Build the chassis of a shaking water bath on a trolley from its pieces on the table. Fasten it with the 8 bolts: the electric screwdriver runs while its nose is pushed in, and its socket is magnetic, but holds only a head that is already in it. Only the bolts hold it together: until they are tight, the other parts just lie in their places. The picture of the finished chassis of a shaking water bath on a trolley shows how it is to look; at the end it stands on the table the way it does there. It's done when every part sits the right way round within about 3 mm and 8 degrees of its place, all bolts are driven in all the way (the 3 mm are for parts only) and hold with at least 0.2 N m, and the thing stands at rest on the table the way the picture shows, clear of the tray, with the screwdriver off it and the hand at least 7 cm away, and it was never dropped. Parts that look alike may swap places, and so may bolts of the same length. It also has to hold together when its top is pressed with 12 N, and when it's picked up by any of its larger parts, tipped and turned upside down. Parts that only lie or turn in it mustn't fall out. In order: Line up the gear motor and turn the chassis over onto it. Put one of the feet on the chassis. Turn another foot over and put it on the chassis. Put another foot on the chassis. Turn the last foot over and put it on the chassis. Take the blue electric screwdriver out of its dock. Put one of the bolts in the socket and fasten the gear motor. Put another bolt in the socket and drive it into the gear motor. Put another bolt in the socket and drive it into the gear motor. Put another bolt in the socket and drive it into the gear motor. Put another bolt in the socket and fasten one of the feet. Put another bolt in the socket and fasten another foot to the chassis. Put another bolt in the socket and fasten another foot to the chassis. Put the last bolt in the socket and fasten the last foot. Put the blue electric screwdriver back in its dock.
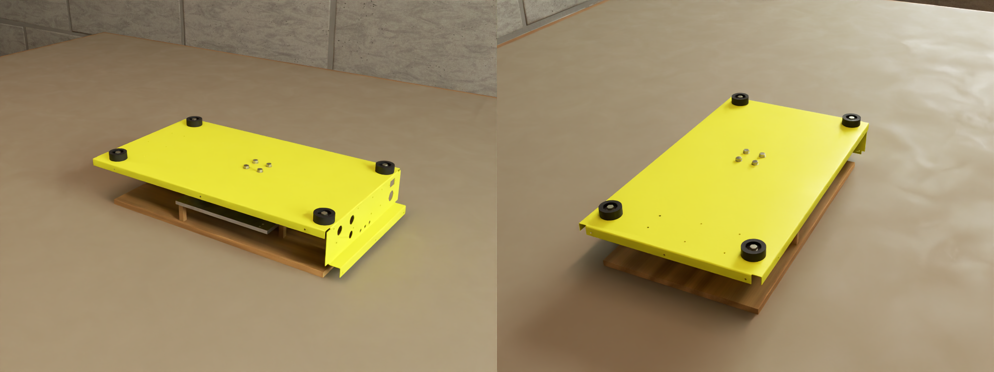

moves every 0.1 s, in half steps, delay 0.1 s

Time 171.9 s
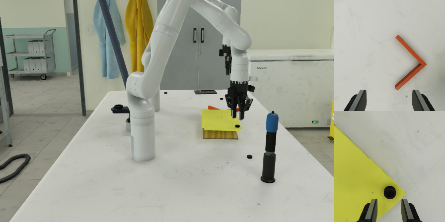C516 R571613604499600499562500421031e514479595 L584586727501600499472499404058e514471737

R500498491495514503500
R501496484491524505500
R500496478487536505500
R501496472482544505500
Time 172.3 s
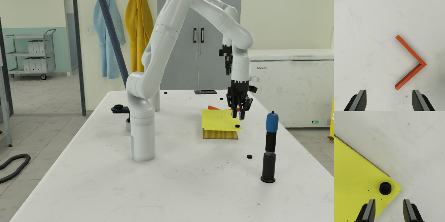C516 R571612601496600494546496411036e514481599 L584586727501600499472499404058e514471737

R499494469480548506500
R504496464479552504500
R503500462476554501500
R502504461473554500500e515544555
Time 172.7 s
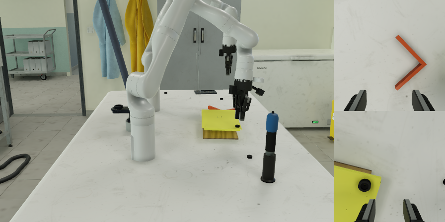C516 R571611593489598481510482402036e517486608 L584586727501600499472499404058e514471737

R503504462473552500500
R503506462474550498500
R504506464473548496500
R504508464472548494500
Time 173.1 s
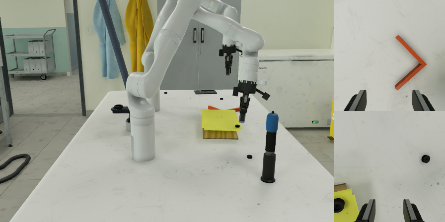C516 R572612585480593469472464411036e521496618 L584586727501600499472499404058e514471737

R504508464471546492500
R503510467470544491500
R501512468470542491500e519564544
R501512468472540490500
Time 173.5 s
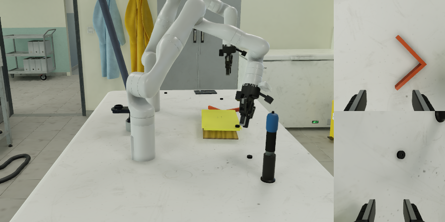C516 R573614578474586457442450435036e525508627 L584586727501600499472499404058e514471737

R501510468471538488500
R503512467470540486500
R501516468468542485500
R501518468464540483500
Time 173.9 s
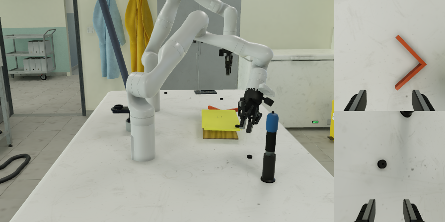C516 R574617570467578447422446468036e530522633 L584586727501600499472499404058e513471737

R500518470463540481500
R501518472464538478500
R502518470464536478500
R503520471464534478500e518590518
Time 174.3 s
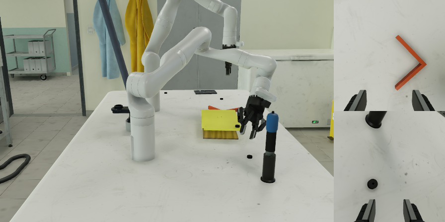C516 R574621563462568437410456507037e534539639 L584586727501600499472499404058e513471737

R504520469463534477500
R502520470463532477500
R502518470462530475500
R502520474463526477500
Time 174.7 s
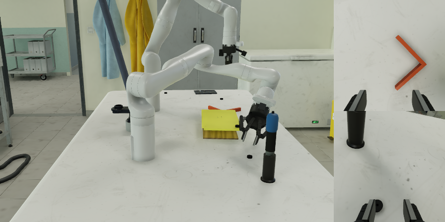C516 R575625557457556429410480539037e537558640 L584586727501600499472499404058e513471737

R501520479467522479500
R502516486476516483500
R502508490485510488500
hold
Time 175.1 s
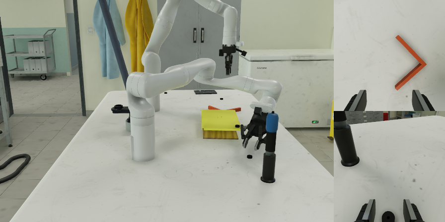C516 R575628553454548425415500552036e539570639 L584586727501600499472499404058e513471737

R501502497
R502500499500500500500
R500500500
hold
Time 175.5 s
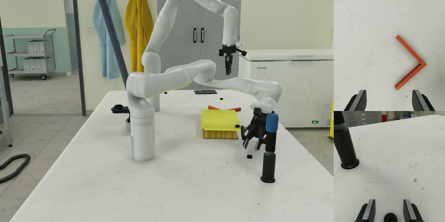C516 R575628553454547425415501553036e539570639 L584586727501600499472499404058e514471737

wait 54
R500506500
R499512503
R499522503
R499528503
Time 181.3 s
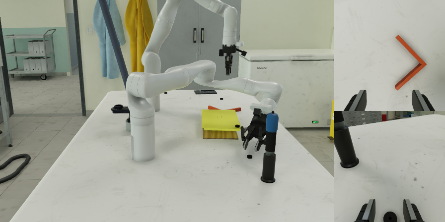C516 R575629553454548425415501553037e539572639 L584586727501600499472499404058e514471737

R498526501
R498518501
R500510500
R500506500
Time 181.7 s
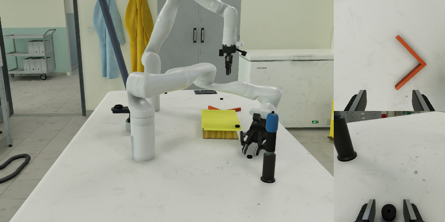C516 R575634554454547425415501553037e539575639 L584586727501600499472499404058e514471737

hold
R500502500500500500482
hold
hold
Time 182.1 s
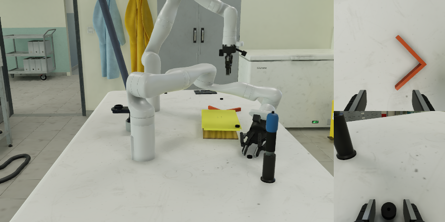C516 R575635554454547425415501553036e539575639 L584586727501600499472499404058e514471737

hold
R500500500500500500497
hold
hold
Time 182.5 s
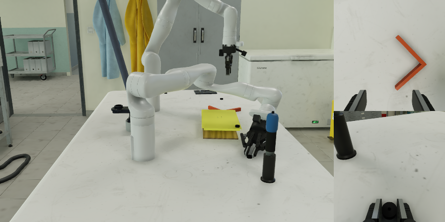C516 R575635554454547425415501553019e539575639 L584586727501600499472499404058e514471737

R500496500502500499500
R502492499505498497500
R509488500512494494500
R520484499521486489500e482446516
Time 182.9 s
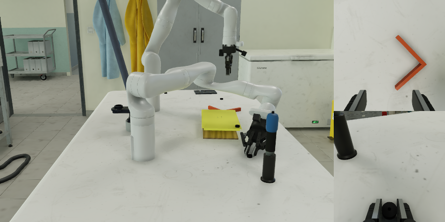C516 R575634553457552426414500551019e538571640 L584586727501600499472499404058e514471737

R528480497529478487500
R529482496534474487500
R531488495538474487500
R535492498541472488500
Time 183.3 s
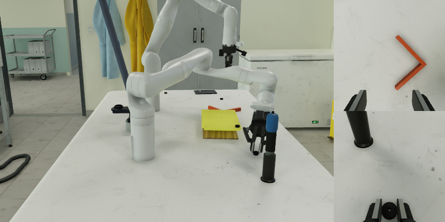C516 R582631552474572436407498535019e535552641 L584586727501600499472499404058e514471737

R536492495543470487500e501370459
R536494495544470488500e511346426
R535496493545470492500e525336388
R538498496547468496500e535348355
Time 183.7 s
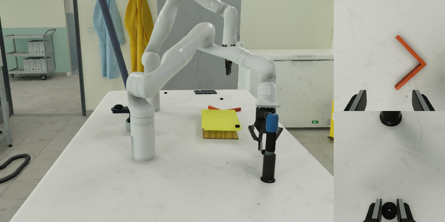C516 R590630551492591459401497514019e538521625 L584586727501600499472499404058e514471737

R538500496546470496500e536374337
R537500497544472497500e534402331
R537500497543472500500e535436337
R539500493542474503500
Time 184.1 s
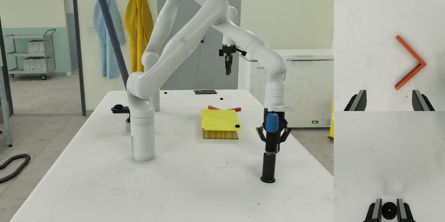C516 R598630551498599489400497491019e546501591 L584586727501600499472499404058e513471737

R537504494544474506500
R539508493545472508500
R540510495544472511500
R538510498542474512500e553564373
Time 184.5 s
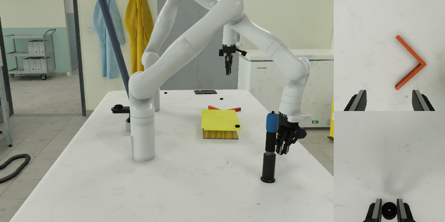C516 R606631550491598519405497469019e556506565 L584586727501600499472499404058e513471737

R533510499539476514500e547572374
R527510495532480513500
R521512498526484511500
R511514499517490507500
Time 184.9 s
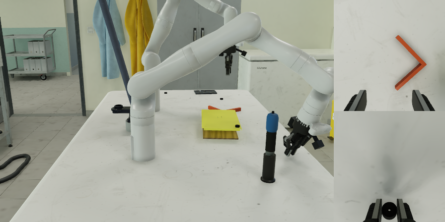C516 R612633550479590538411499454019e565521544 L584586727501600499472499404058e513471737

R502512499509496504500
R501508502
hold
hold
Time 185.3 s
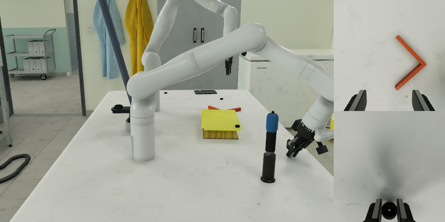C516 R613635549477588542412499453019e567526542 L584586727501600499472499404058e514471737

R499500498500500500517
hold
hold
hold
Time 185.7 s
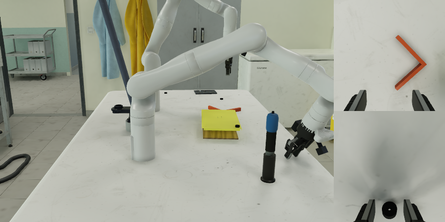C516 R613635549477588542412499453036e567526542 L584586727501600499472499404058e514471737

R499500503
R499494503
R501486502499498498500
R502480499500486491500
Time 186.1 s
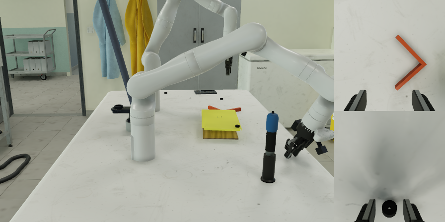C516 R613633549477588541412499452036e566524542 L584586727501600499472499404058e514471737

R500480500498472483500
R499486503496456475500e478454500
R498490505496444471500e469448484
R496498502493440470500
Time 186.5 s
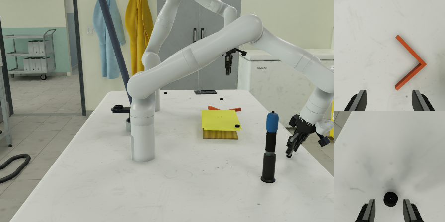C516 R612630550481592533432512428036e562516542 L584586727501600499472499404058e514471737

R500498504491440471500
R499498507491438473500
R497500504490436476500
R497500504490434476500
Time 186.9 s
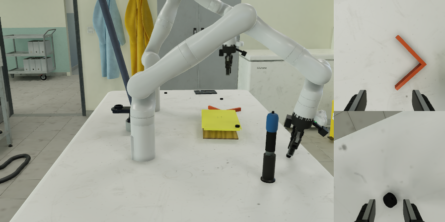C516 R612630551488597519476516404036e557507545 L584586727501600499472499404058e514471737

R498500505489434479500
R497500504486434482500
R498498505484432483500
R498496505483432484500
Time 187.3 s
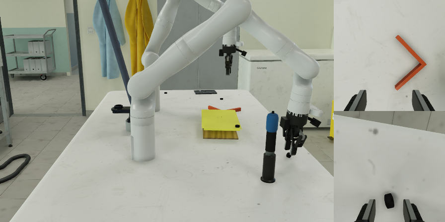C516 R611630552496600506528507404036e553501549 L584586727501600499472499404058e514471737

R496496502480432488500
R496498505480432492500
R497500506479434495500
R497500506478434496500
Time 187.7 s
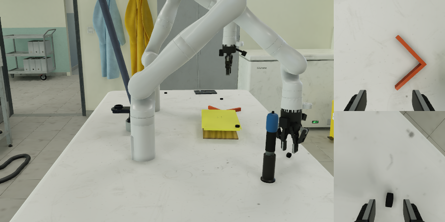C516 R609630553503600491572491431036e550497555 L584586727501600499472499404058e514471737

R498500505478432496500
R499500503475432500500
R499498503472430503500
R498496505470430507500
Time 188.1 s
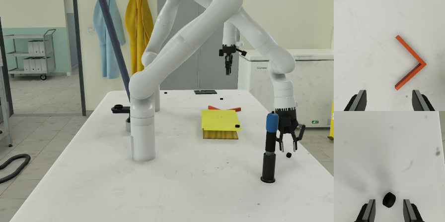C516 R609630554512597477596483479036e547495562 L584586727501600499472499404058e514471737

R496498505468434508500
R497500506469436510500
R497498504470440511500
R496498502474450511500
